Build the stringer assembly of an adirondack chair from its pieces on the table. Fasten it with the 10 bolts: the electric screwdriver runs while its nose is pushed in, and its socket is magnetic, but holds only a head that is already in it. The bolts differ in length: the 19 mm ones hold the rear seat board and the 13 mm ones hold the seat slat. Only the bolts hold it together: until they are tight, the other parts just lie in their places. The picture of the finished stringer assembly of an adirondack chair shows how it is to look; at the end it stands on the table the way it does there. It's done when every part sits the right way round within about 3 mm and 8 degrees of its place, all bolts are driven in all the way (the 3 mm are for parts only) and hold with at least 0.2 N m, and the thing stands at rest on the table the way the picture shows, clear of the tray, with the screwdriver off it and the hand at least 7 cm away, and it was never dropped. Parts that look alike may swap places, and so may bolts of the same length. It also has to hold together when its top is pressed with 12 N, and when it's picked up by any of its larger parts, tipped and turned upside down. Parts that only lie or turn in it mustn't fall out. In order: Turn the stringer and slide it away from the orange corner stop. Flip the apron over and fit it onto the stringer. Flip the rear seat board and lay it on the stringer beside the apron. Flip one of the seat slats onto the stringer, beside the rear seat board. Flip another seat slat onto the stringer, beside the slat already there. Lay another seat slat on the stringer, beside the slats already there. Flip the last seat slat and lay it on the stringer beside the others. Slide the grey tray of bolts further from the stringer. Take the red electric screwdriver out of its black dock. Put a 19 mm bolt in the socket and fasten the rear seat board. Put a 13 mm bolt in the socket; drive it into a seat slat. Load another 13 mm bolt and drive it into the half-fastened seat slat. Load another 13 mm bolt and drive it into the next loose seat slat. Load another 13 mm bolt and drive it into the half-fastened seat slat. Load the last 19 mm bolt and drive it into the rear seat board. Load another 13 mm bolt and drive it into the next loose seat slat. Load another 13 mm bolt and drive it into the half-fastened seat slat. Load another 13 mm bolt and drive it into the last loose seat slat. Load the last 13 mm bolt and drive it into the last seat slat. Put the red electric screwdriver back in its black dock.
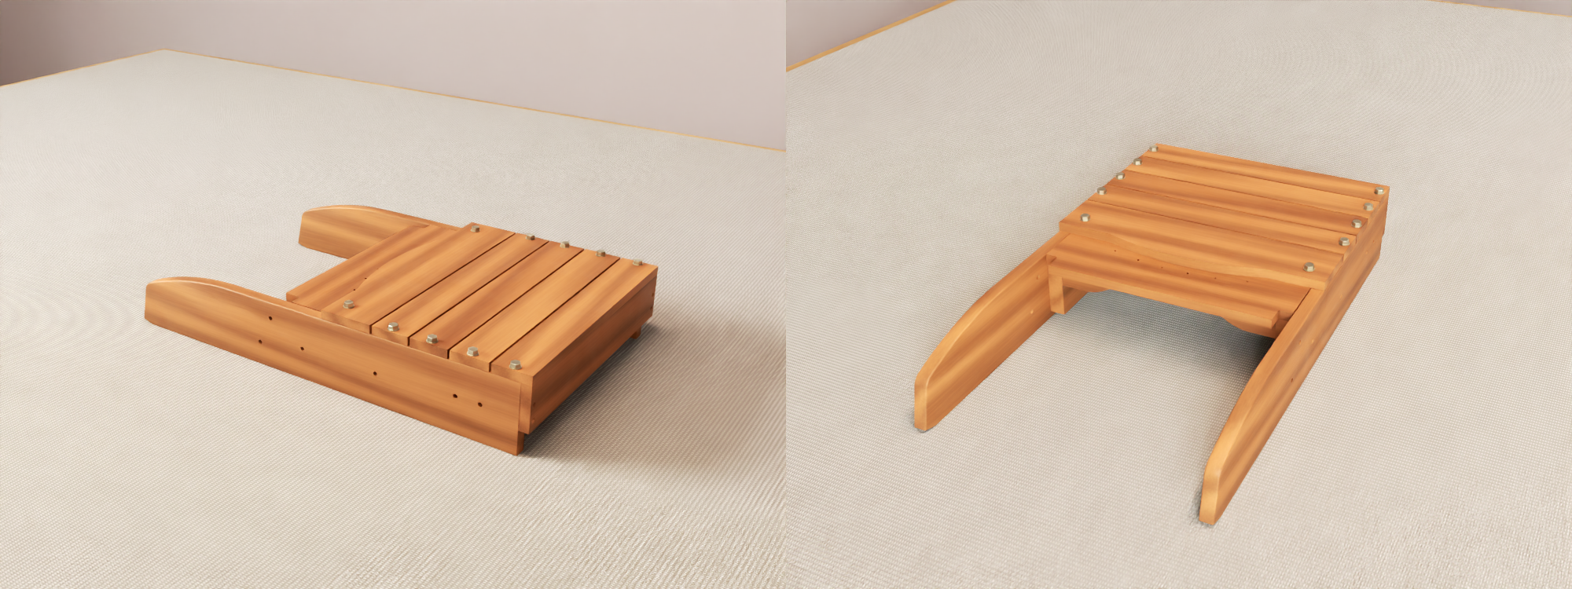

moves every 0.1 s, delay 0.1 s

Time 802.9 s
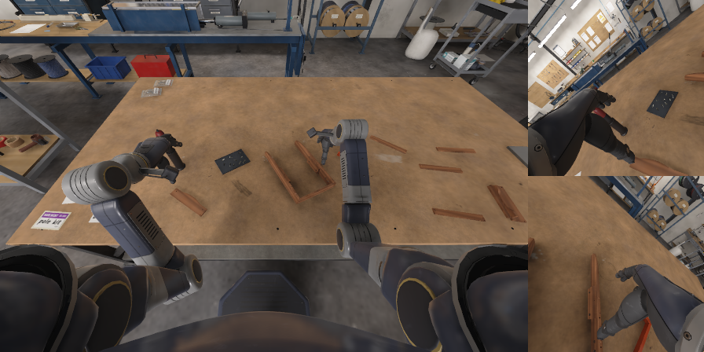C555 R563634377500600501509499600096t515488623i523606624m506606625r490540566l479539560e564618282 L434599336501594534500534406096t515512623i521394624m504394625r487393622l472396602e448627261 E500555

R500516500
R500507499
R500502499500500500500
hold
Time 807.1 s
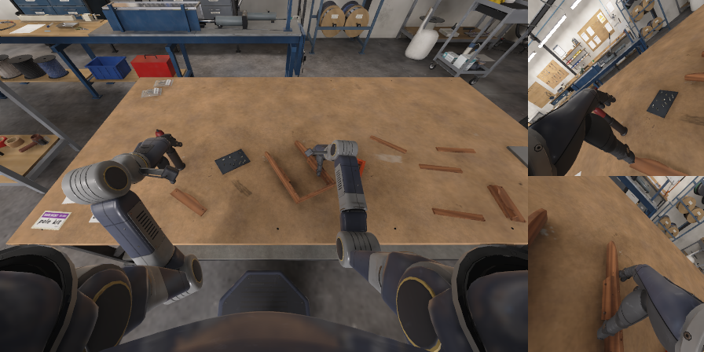C555 R561657379499600500494500600096t515488623i523606624m506606625r490540566l479539560e562623278 L433602338501594534499534406096t515512623i521394624m504394625r487393622l472396602e446630262 E500555

R498500499500486500500i501500500
R496499499501485500500
R492499499500484500500
R489499499500482500500i502499500
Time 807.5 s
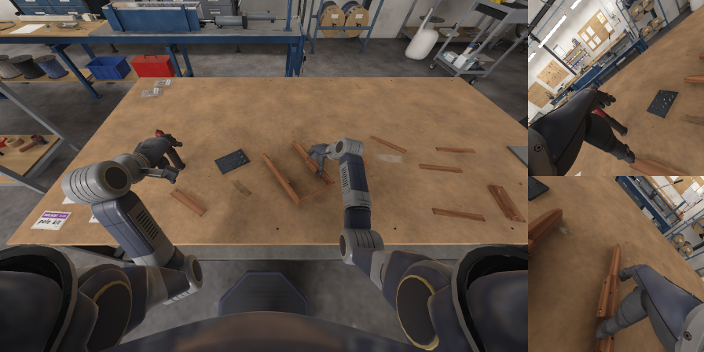C555 R561654378499600501473499596096t517487623i522606624m506606625r490540566l479539560e566620278 L434599336501594534500534406096t515512623i521394624m504394625r487393622l472396602e448627261 E500555

R487499499500481500500
R485500499500481500500t496501500i503499500
R483500499500481500500
R482499498500480500500t495501500
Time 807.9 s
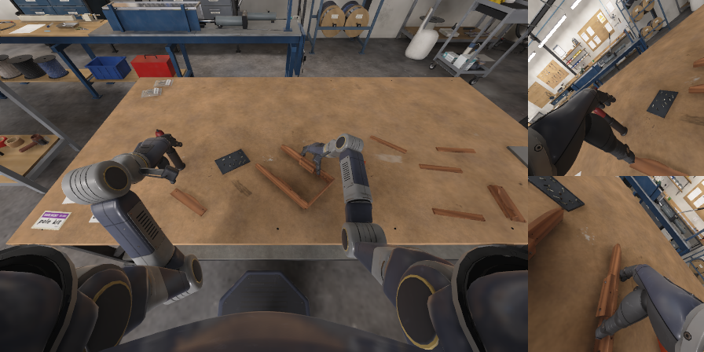C555 R553657379500600500448500585096t518487623i523605624m506606625r490540566l479539560e566620283 L433602338501594534499534406096t515512623i521394624m504394625r487393622l472396602e446630262 E500555

R480499497500480501500t495501500
R480499497500480501500t495500500
R480499496501480500500i502498501
R479500495501481500500t496500500i502496501
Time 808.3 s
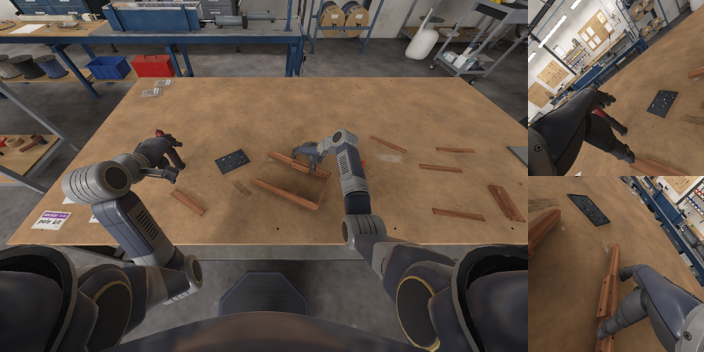C555 R545657379499600500426499567096t516487623i524606624m506606625r490540566l479539560e566617287 L433602338501594534499534406096t515512623i521394624m504394625r487393622l472396602e446630262 E500555

R479499495500481500500t496501500i502495502
R478499493500480500500i501494502
R477500492500480500500i501494502
R476500491500480500500i501494501
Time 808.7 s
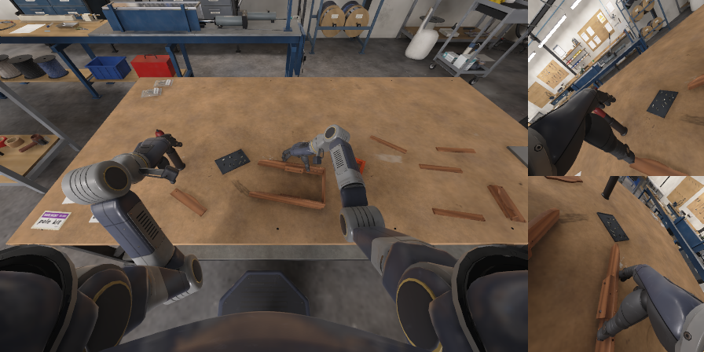C555 R537654375499600500410499543096t515486622i524602625m506606625r490540566l479539560e566611290 L434599336501594534500534406096t515512623i521394624m504394625r487393622l472396602e448627261 E500555

R477500491500480500500t497503501
R476499490500480500500
R475499489500481500500t497504501i502498501
R477499488500482500500i501498501
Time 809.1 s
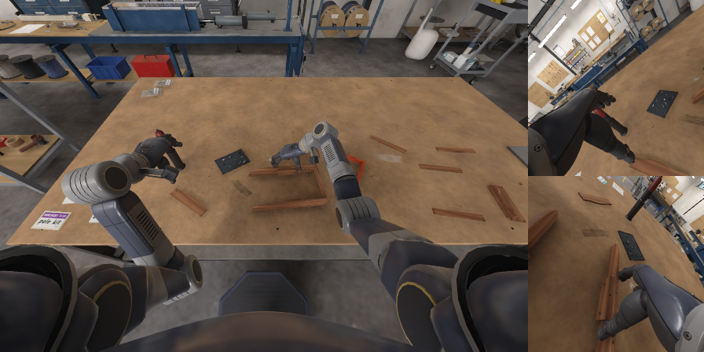C555 R526654371499600500401499515096t515487623i524598626m506606625r490540566l479539560e563607295 L434599336501594534500534406096t515512623i521394624m504394625r487393622l472396602e448627261 E500555

R479499488500483501500
R483499491500486500500
R488499493500490500500
R493499496500494500500
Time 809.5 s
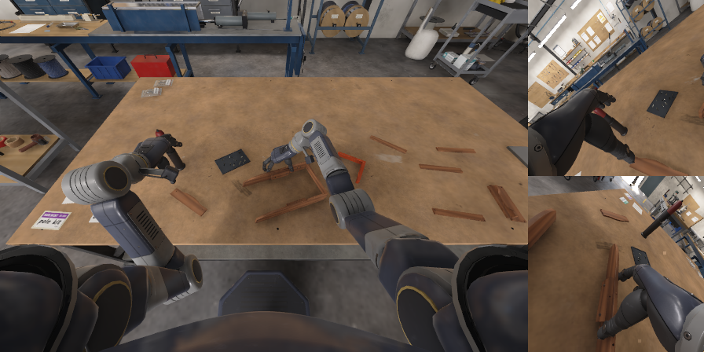C555 R518654367499600500400499493096t514488623i524596627m506606625r490540566l479539560e560605298 L434599336501594534500534406096t515512623i521394624m504394625r487393622l472396602e448627261 E500555

R498499498500497500500i501500500
hold
Rt498501500i500501500
hold
R500499499500501500500
R500500499500503500500i500500499
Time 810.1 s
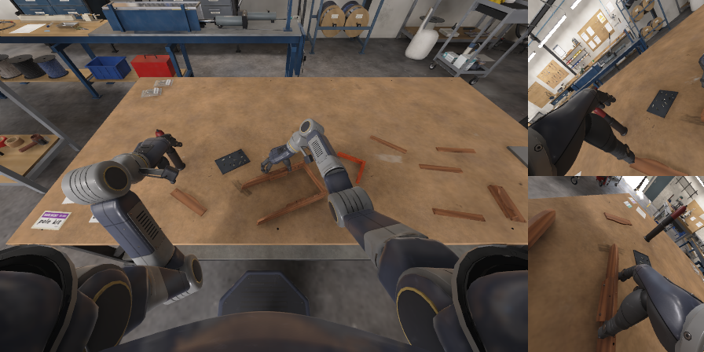C555 R517654367499600500401499490096t514489623i523598626m506606625r490540566l479539560e559604299 L434599336501594534500534406096t515512623i521394624m504394625r487393622l472396602e448627261 E500555

R501500498500507500500t499500500i500501499
R501499499500512500500i500505499
R501498499500515500500t502499500i500507499
R500495499501516500500t502499500i500506499
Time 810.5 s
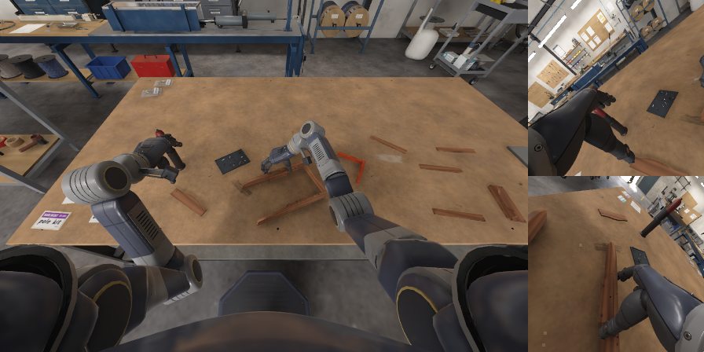C555 R517654367499600499400499501096t513489623i524600626m506606625r490540566l479539560e559607296 L434599336501594534500534406096t515512623i521394624m504394625r487393622l472396602e448627261 E500555

R500489499501514500500
R500481499500509500500
R500475499500505500500
R501472499
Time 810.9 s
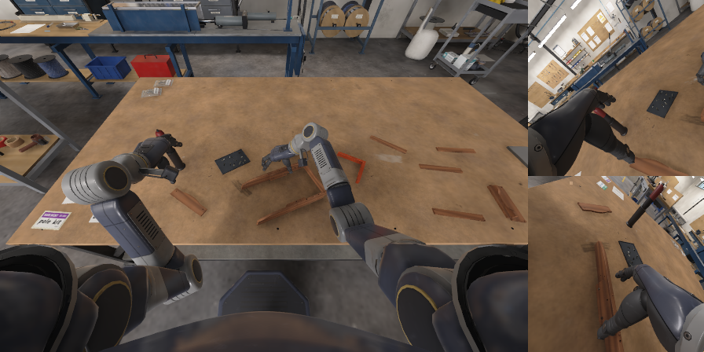C555 R515652368499600500402499521096t515488623i524605624m506606625r490540566l479539560e558614293 L433602338501594534499534406096t515512623i521394624m504394625r487393622l472396602e446630262 E500555

R501474499
R500481499
R500490498
R500495499
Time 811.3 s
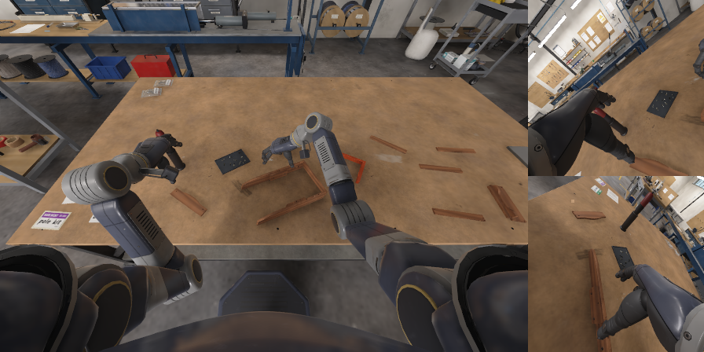C555 R516642368499600500403499523096t515488623i524606624m506606625r490540566l479539560e559612295 L433602338501594534499534406096t515512623i521394624m504394625r487393622l472396602e446630262 E500555

R500498499
hold
hold
hold
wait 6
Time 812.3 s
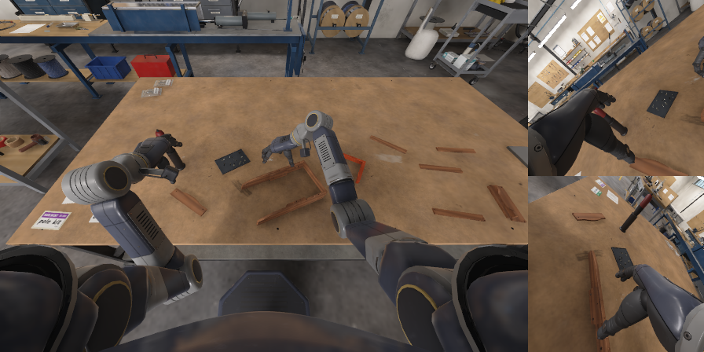C555 R517638367499600500402499522096t515488623i524606624m506606625r490540566l479539560e561609294 L434599336501594534500534406096t515512623i521394624m504394625r487393622l472396602e448627261 E500555

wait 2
R502498498500502501500
R507494495501505501500
R514489491502510502500
R521484486503515503500
R528480483504519503500
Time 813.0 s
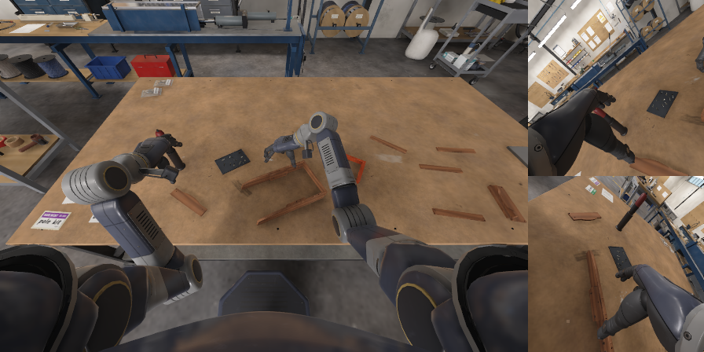C555 R520636365498600502405497530096t515488623i524606624m506606625r490540566l479539560e562612290 L434599336501594534500534406096t515512623i521394624m504394625r487393622l472396602e448627261 E500555

R532477480505522504500
R533476479505524504500
R533475479505524504500
R533475479505524504500
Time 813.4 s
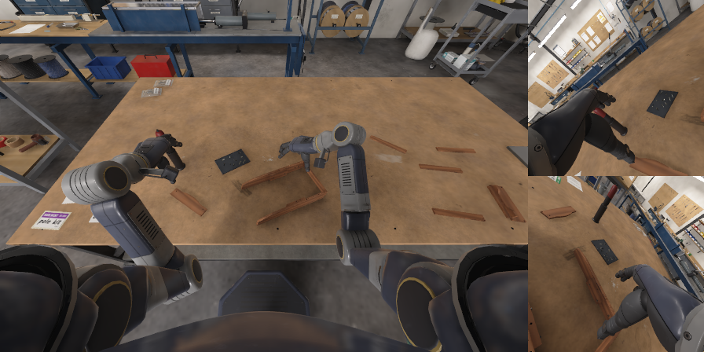C555 R531629359494599511420489559096t515488623i524606624m506606625r490540566l479539560e562623278 L433602338501594534499534406096t515512623i521394624m504394625r487393622l472396602e446630262 E500555

R533476478505524504500
R533476478505524504500
R533476479505524504500
R533476480504524504500
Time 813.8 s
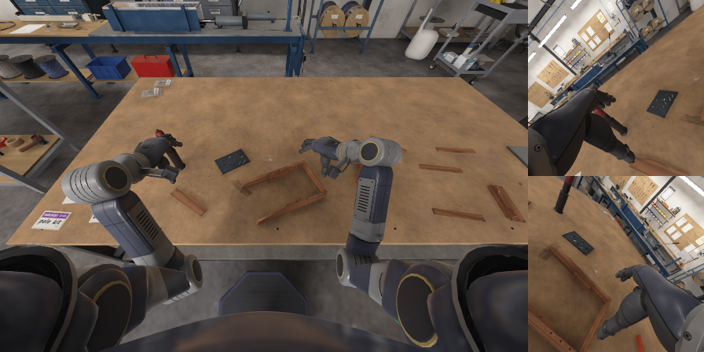C555 R546618350493597521447478582096t515488623i524606624m506606625r490540566l479539560e561628266 L433602338501594534499534406096t515512623i521394624m504394625r487393622l472396602e446630263 E500555

R532475480504523504500
R531476481505522503500
R528479482504521503500
R522483485503517503500
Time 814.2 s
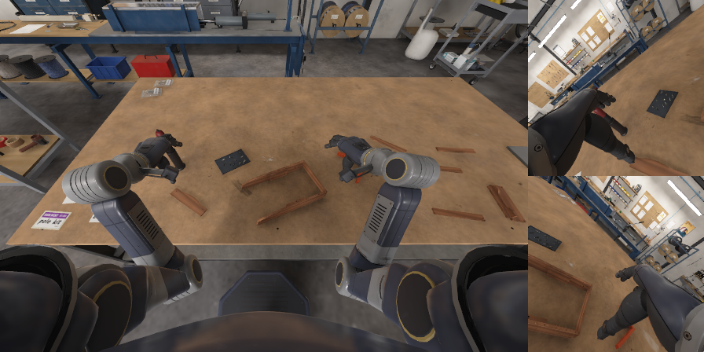C555 R560608342496595531480469593096t515488623i524606624m506606625r490540566l479539560e559630261 L433602338501594534499534406096t515512623i521394624m504394625r487393622l472396602e446630263 E500555

R515488489503512502500
R509493493501507501500
R503497497500502500500
hold
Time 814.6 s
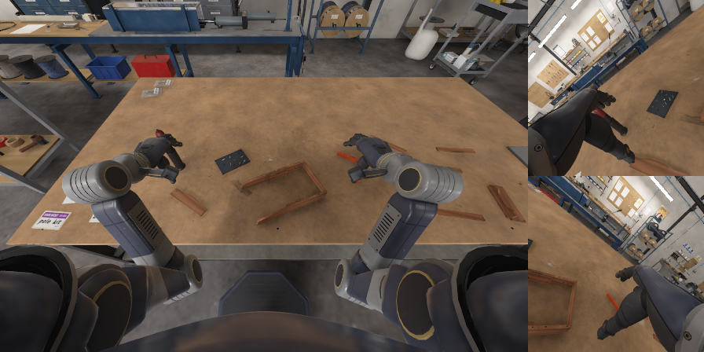C555 R567602337499594535500465594096t515488623i524606624m506606625r490540566l479539560e559630260 L433602338501594534499534406096t515512623i521394624m504394625r487393622l472396602e446630263 E500555

hold
hold
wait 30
B500499500
B499494500
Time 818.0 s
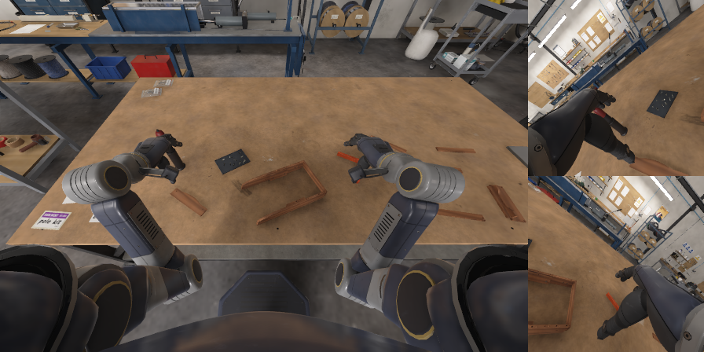C555 R567602337500594535500465594096t515488623i524606624m506606625r490540566l479539560e559630260 L433602338501594534499534406096t515512623i521394624m504394625r487393622l472396602e446630263 E500555

B497487500
B496478500
B495470500
B493463500
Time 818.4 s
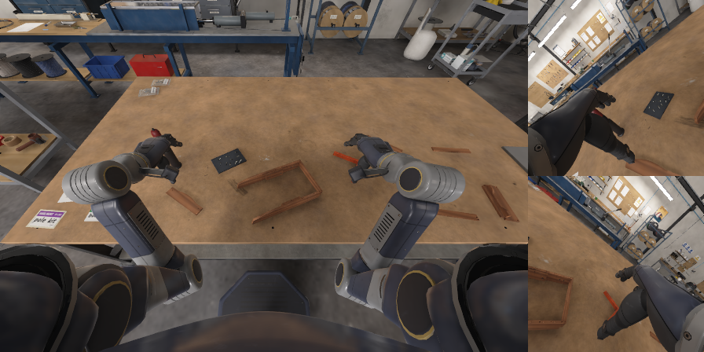C555 R570602334500594535499465594096t515488623i524606624m506606625r490540566l479539560e562630257 L435602334501594534500534406096t515512623i521394624m504394625r487393622l472396602e448629260 E500555

R503500499 B491457500
B491451500
B490446500
B489441500
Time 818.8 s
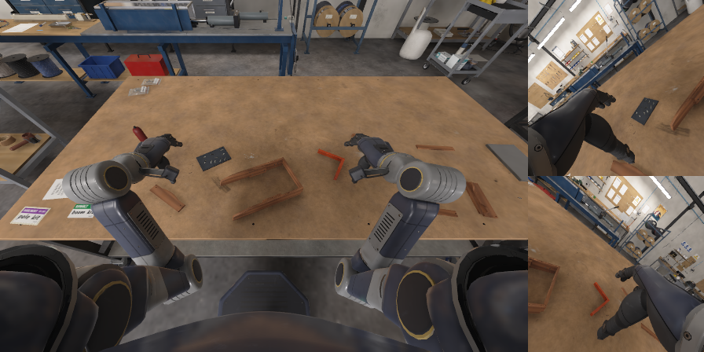C554 R570601337500594535499465594096t515488623i524606624m506606625r490540566l479539560e560629261 L435601337501594534500534406096t515512623i521394624m504394625r487393622l472396602e447628263 E500555

B488437499
B487435499
B487433500
B487431500
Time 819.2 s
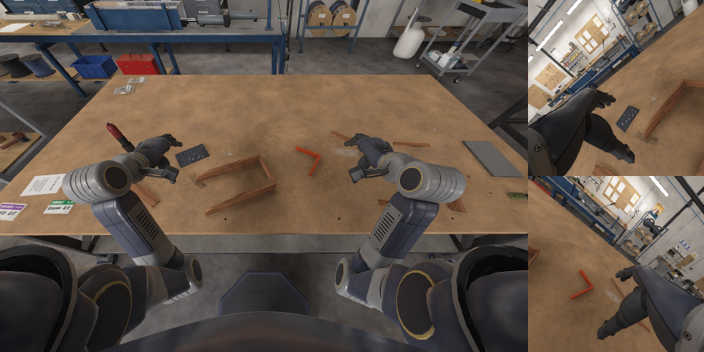C555 R572603335499594535499465594096t515488623i524606624m506606625r490540566l479539560e560631259 L437603335501594534500534406096t515512623i521394624m504394625r487393622l472396602e447631261 E500555

B487431500
B487432500
B488433500
B488436500
